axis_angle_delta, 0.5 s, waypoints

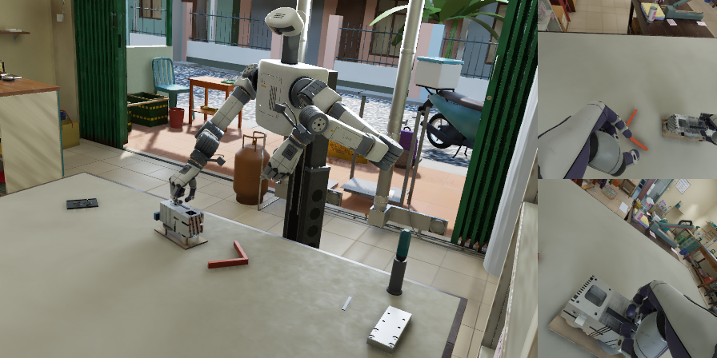R 550 170 120, 2 0 -100, 96 27 2, 4, tips 18 33 106, 18 61 107, 7 44 69, -10 41 62, -21 39 57. L 388 437 311, 7 -68 -73, -71 -55 44, 9, tips 15 -29 125, 15 -64 125, 6 -43 74, -10 -40 66, -21 -39 60. Base. Camera 1108 1595 778, -50 -80 -34, -86 51 9

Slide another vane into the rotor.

right position: 0.3 -0.1 0.0; rotation: -0.12 0.99 -0.12 0.6; gripper: 1.0; thumb: 0.0 -0.4 0.0; index: 0.0 0.4 0.0; middle: -0.1 0.0 0.5; ring: 0.0 -0.1 0.5; little: 0.0 -0.1 0.3
left position: 0.0 0.0 0.0; thumb: 0.0 0.0 0.0; index: 0.0 0.0 0.0; middle: 0.0 0.0 0.0; ring: 0.0 0.0 0.0; little: 0.0 0.0 0.0
base: 0.0 0.0 0.0
